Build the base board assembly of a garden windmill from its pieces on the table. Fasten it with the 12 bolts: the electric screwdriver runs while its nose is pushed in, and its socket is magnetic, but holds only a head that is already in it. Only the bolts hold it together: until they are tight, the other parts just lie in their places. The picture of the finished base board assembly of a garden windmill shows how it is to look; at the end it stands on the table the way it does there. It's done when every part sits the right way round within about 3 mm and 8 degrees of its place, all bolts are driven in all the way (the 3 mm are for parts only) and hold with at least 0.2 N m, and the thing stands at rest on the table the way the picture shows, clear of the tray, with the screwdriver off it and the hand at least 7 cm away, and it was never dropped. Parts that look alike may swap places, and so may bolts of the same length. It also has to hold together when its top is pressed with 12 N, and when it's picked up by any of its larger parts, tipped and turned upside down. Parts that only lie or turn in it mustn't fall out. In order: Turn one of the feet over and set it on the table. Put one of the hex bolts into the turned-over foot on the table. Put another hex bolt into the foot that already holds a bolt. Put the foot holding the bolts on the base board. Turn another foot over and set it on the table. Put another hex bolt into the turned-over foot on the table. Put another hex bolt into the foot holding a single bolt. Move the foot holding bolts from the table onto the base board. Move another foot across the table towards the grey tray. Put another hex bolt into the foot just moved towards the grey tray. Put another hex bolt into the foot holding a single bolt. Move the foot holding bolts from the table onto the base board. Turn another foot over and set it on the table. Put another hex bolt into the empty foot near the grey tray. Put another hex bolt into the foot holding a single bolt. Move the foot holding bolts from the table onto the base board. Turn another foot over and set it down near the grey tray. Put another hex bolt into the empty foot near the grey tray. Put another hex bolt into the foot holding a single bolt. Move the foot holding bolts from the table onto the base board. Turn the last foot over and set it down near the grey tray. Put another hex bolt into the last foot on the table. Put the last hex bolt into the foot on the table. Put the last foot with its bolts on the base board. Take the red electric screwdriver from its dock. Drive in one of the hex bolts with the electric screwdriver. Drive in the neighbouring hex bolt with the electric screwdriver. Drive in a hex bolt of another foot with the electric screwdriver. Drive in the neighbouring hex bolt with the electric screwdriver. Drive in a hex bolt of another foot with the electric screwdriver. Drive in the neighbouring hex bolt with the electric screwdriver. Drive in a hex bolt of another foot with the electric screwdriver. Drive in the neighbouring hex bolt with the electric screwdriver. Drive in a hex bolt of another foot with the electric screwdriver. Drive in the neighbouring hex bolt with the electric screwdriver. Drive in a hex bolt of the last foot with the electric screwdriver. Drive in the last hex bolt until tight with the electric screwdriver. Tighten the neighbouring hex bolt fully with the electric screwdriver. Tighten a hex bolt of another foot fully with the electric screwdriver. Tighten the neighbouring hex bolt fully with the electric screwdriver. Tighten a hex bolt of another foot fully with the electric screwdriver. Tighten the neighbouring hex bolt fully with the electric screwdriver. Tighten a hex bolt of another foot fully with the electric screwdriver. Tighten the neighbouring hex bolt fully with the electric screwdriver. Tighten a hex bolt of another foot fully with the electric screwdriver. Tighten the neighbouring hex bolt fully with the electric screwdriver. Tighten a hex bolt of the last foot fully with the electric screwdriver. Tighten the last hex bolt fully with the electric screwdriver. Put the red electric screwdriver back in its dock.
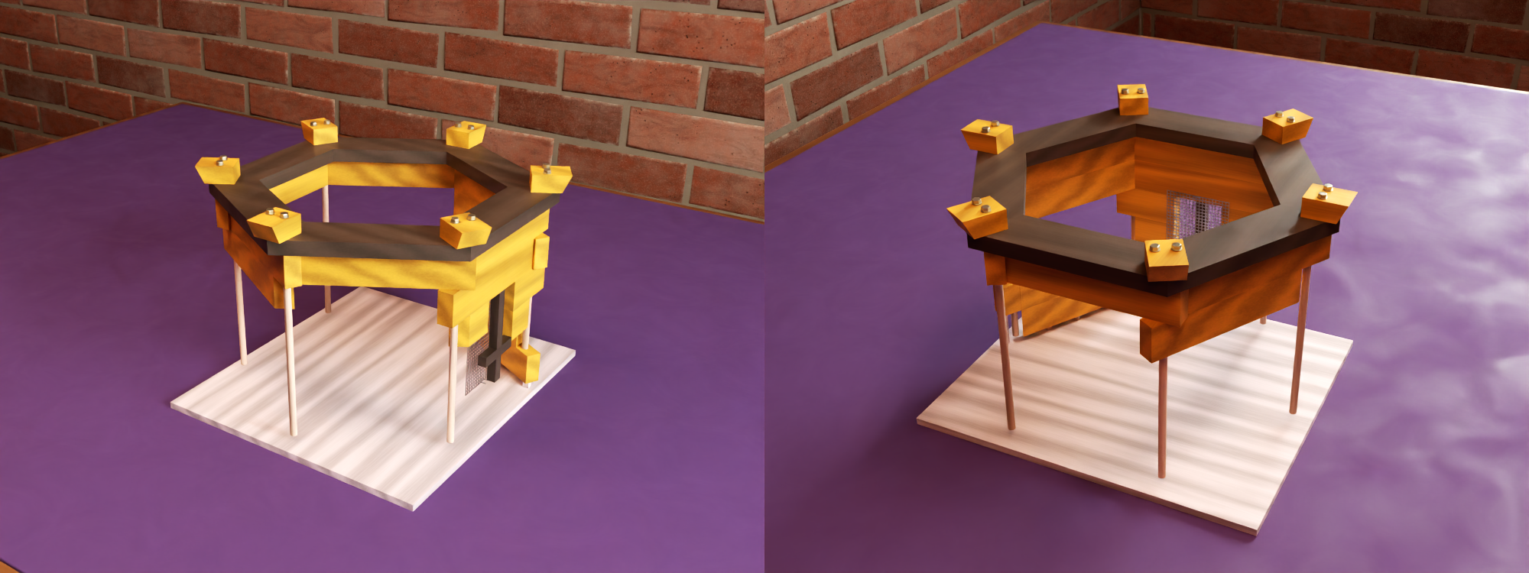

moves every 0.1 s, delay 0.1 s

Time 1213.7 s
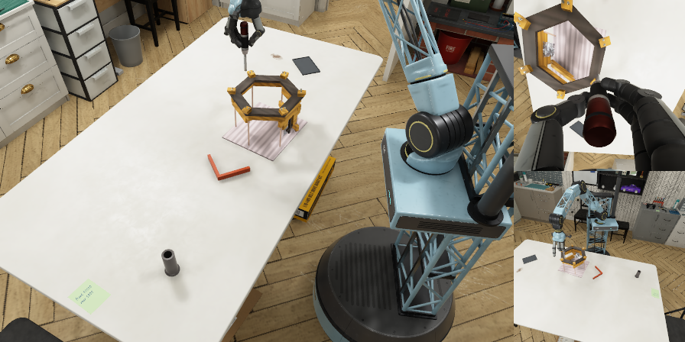C547 R492693605498600499409498542015t500477674i530510675m500515677r470595676e587598543

R510507515
R505507508
R502504503t500520492
hold
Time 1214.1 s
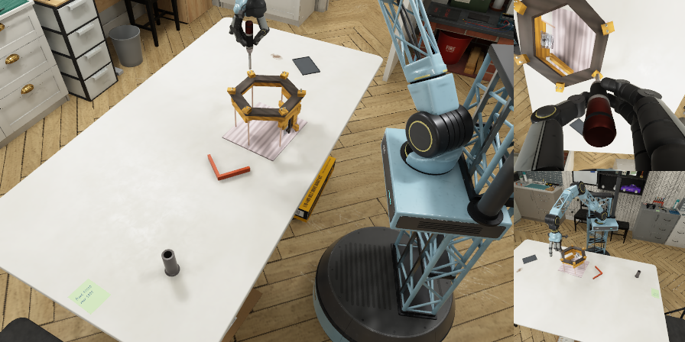C547 R495696610498600499409498542015t500477674i530510675m500515677r470595676e589600546

hold
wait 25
R500500499
R500503500500500501500
R500504500
